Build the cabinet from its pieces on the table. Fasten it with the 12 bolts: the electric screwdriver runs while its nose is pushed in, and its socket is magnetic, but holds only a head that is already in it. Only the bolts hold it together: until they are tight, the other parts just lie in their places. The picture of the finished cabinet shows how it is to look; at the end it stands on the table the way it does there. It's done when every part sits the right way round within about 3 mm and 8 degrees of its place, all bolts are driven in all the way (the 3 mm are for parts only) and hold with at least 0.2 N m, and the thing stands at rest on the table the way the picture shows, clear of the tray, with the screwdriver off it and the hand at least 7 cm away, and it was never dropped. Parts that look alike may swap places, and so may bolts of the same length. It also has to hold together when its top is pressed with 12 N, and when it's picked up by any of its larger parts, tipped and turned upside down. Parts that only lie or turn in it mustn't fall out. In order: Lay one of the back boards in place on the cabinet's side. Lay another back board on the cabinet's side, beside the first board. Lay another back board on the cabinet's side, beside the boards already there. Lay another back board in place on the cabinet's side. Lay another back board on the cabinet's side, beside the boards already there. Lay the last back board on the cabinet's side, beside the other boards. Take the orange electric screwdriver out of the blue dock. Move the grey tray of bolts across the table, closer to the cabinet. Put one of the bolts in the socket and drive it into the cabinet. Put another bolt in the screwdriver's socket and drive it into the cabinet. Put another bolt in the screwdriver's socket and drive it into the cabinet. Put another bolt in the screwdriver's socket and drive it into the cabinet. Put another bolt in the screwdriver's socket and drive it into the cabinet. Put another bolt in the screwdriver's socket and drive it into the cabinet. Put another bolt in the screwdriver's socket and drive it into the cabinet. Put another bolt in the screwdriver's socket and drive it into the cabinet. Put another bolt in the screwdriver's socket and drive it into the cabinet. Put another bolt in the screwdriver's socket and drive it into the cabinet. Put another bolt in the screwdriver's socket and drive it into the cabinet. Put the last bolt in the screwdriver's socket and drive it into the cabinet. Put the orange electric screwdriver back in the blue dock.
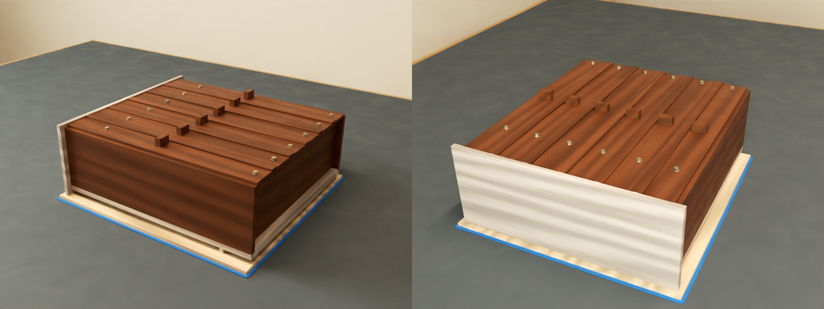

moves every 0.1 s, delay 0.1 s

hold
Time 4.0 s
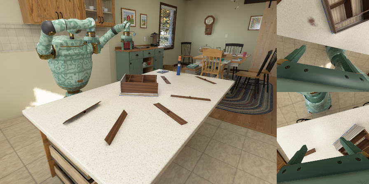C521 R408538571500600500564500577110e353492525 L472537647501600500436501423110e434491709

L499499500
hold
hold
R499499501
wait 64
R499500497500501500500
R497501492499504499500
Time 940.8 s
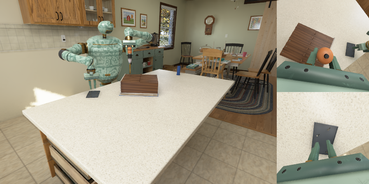C521 R406607552499600500419499442015e343541586 L481544590507585448401501487035e530511667

R502504499500465500500
R503505499500462499500
R503505499500460499500
R503505499499459500500
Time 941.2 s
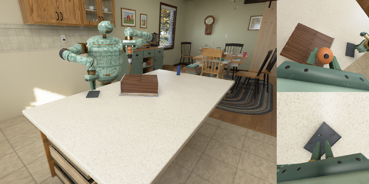C521 R407609551500600500461500408013e345541585 L481544590507585448401501487035e530511667

R503505499499458500500
R503505498500459500500
R503505498500459500500
R503505499500460500500
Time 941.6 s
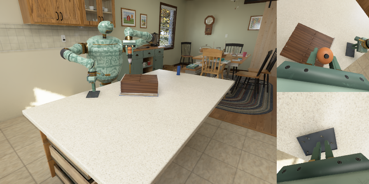C521 R409612550500600500523500403013e348540585 L481544590507585448401501487035e530511667

R502504499500462500500
R502503498500466500500
R502503498500475500500
R501502499500484500500
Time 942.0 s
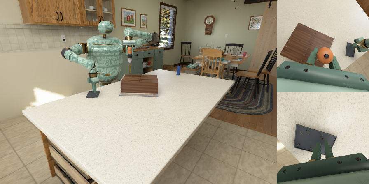C521 R410614549500600500566500425013e350540585 L481544590507585448401501487035e530511667

R500500500500492500500
hold
hold
R500499501500500500500
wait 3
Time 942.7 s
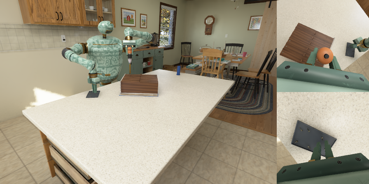C521 R410614549500600500572500430013e350539585 L481544590507585448401501487035e530511667

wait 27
R500502500
R500506500500499500503
R500509501500498500500
R499511501500498500500
R499509500500499500497
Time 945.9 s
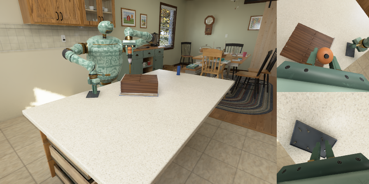C521 R410617549500600500573500431016e351542585 L481544590507585448401501487035e530511667

R499506500
R500504501
R500503501
R499502501
